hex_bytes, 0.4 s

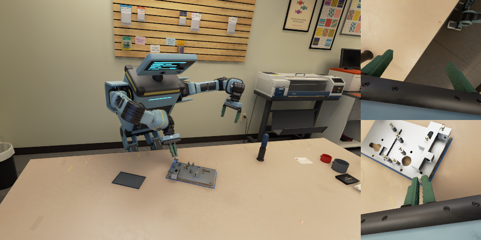R 15 671 1080, 31 77 -56, -91 6 -42, 8. L 367 501 1314, -13 99 -10, -59 0 81, 110. Base. Camera 731, 3 38 92, 100 -7 0

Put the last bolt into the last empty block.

7C480985680A7ED80DF14800800800800800800006800800800
